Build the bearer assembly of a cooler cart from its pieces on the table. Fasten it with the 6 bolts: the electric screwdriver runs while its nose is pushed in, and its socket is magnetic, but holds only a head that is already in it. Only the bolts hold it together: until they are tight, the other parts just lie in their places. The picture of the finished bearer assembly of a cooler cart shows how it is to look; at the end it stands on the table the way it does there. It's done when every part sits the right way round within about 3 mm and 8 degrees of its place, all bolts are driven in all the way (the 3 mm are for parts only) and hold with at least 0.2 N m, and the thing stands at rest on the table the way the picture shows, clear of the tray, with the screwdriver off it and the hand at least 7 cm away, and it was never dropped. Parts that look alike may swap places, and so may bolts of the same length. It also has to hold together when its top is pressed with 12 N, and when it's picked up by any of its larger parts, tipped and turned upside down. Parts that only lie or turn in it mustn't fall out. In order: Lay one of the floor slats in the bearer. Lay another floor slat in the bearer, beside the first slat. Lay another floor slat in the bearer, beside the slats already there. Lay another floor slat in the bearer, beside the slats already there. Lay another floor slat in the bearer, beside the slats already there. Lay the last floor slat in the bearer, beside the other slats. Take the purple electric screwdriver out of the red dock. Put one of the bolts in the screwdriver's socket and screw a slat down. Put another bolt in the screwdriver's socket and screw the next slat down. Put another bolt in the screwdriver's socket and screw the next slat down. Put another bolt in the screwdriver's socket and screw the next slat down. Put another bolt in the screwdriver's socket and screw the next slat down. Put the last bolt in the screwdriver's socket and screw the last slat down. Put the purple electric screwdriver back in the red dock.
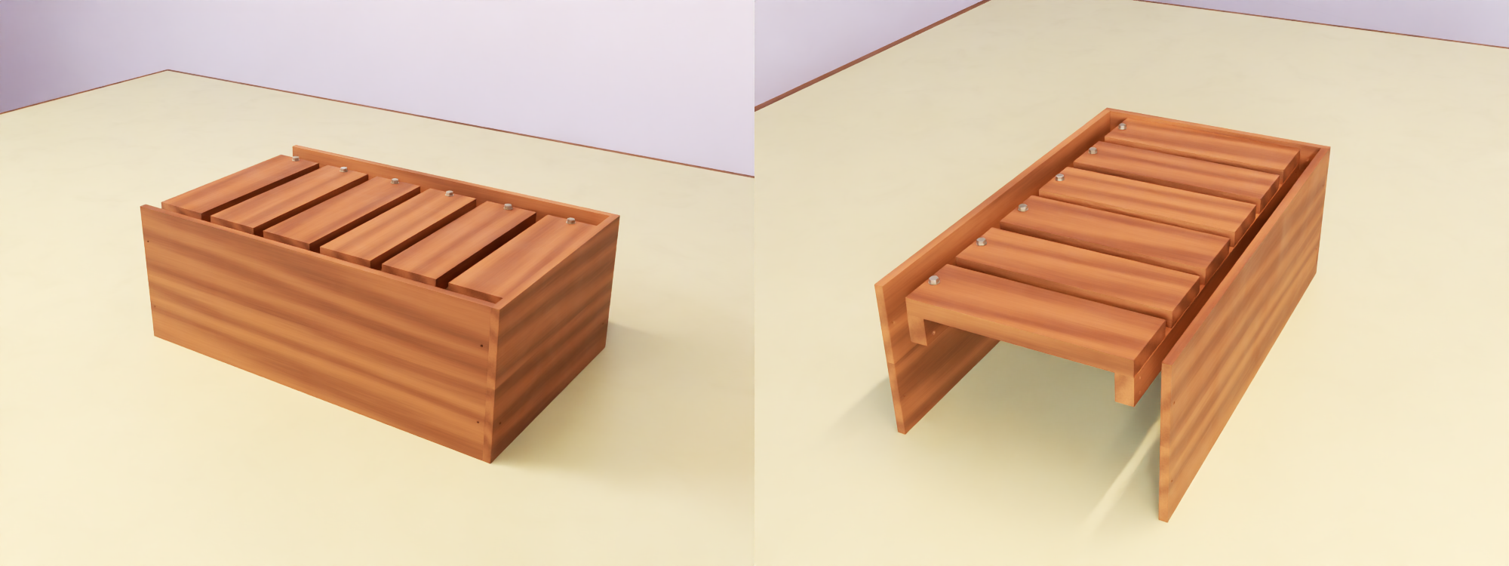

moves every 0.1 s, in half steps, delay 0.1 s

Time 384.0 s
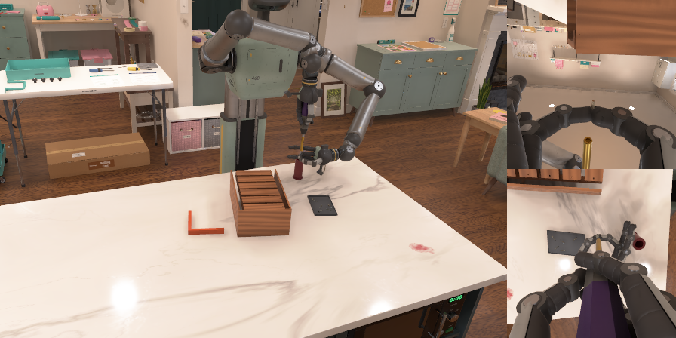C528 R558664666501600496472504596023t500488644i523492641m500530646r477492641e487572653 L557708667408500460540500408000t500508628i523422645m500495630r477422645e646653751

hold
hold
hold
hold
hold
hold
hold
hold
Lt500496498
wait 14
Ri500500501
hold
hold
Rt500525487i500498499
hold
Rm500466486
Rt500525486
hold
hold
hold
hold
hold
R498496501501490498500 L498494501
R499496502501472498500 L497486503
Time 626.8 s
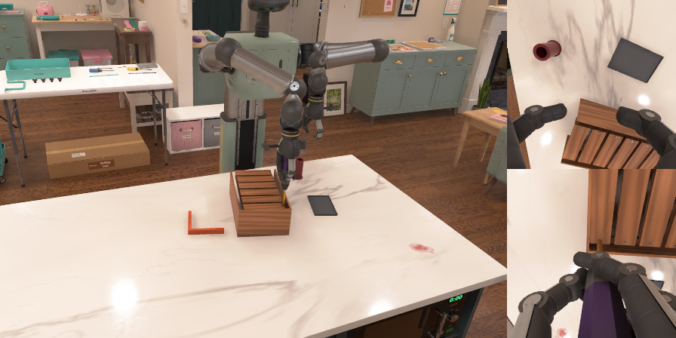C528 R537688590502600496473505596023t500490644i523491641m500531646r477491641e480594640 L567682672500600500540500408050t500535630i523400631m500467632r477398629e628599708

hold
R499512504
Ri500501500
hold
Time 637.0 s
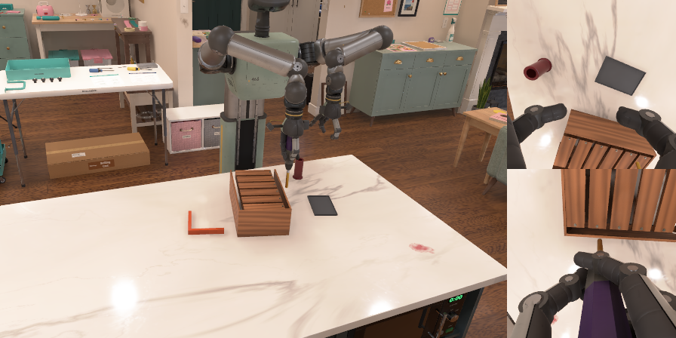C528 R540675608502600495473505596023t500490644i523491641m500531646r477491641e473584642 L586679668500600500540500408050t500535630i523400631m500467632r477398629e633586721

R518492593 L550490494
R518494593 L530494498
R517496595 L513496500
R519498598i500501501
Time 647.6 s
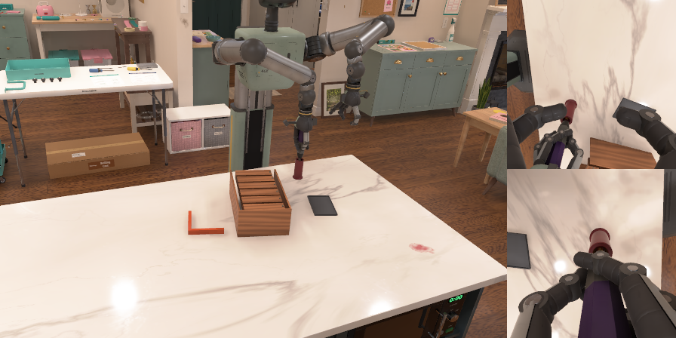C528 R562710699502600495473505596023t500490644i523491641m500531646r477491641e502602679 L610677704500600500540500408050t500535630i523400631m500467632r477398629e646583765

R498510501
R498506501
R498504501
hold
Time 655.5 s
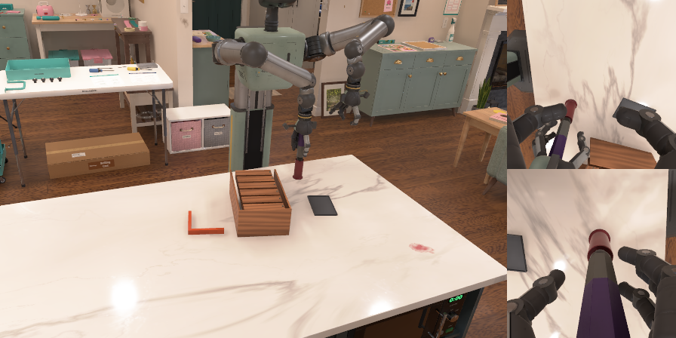C528 R562710699502600495473506596080t500461644i523538646m500558646r477537646e501602679 L610677704500600500540500408050t500535630i523400631m500467632r477398629e646583765

R498436501m500498500
R498424501m500497500e487450509
R499420502m500497500
R499420502m500497500
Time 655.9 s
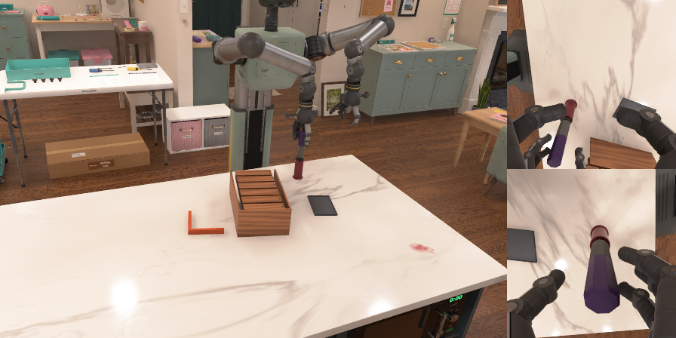C528 R562695699502600495473506596078t500461644i523538646m500556646r477537646e498592680 L610677704500600500540500408050t500535630i523400631m500467632r477398629e646582765

R498428499m500497500
R498438499m500497500
R496454501m500497500
R496470501m500497500
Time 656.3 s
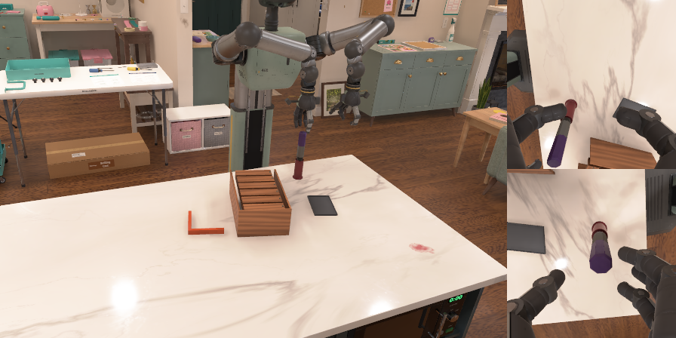C528 R562682699502600495473506596075t500461644i523538646m500553646r477537646e495586682 L610677704500600500540500408050t500535630i523400631m500467632r477398629e646582765

R495484503m500497500
Rm500496500
R498498501
Rm500497500
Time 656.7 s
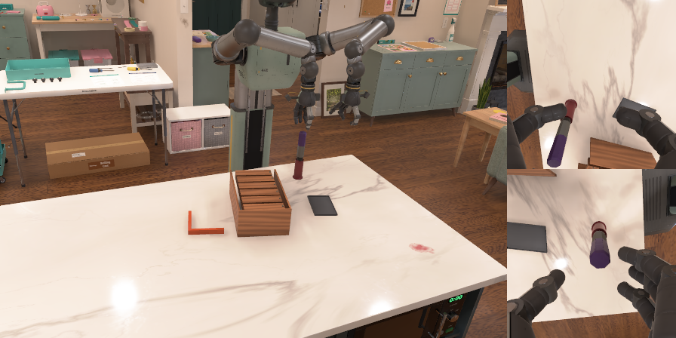C528 R562680699502600495473505596071t500460644i523538646m500549646r477537646e494583682 L610677704500600500540500408050t500535630i523400631m500467632r477398629e646582765

Rm500497500
Rm500497500
Rm500496500
hold
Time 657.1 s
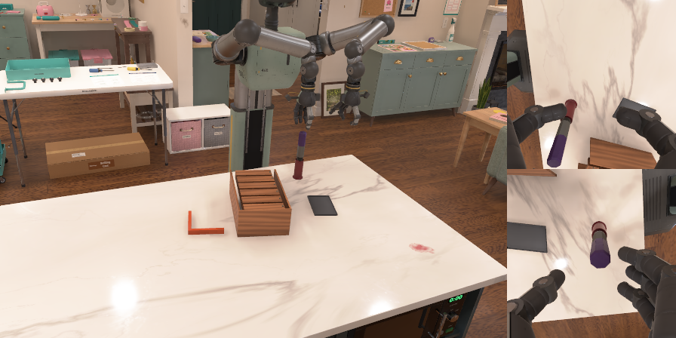C528 R562680699502600495473505596067t500460644i523538646m500546646r477537646e494583683 L610677704500600500540500408050t500535630i523400631m500467632r477398629e646582765

Rm500497500
Rm500497500
Rm500497500
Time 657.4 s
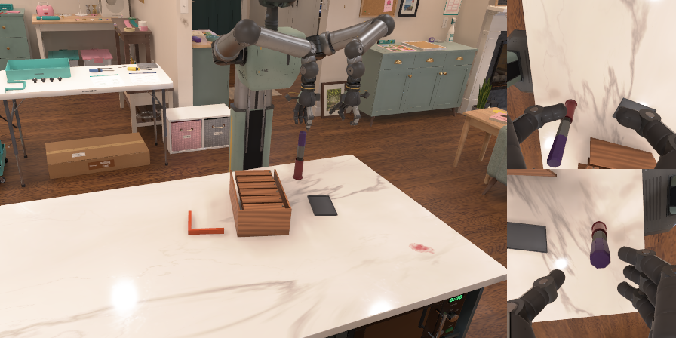C528 R562680699502600495473505596065t500460644i523538646m500543646r477537646e494583683 L610677704500600500540500408050t500535630i523400631m500467632r477398629e646582765

Rm500496500
hold
Rm500497500
done
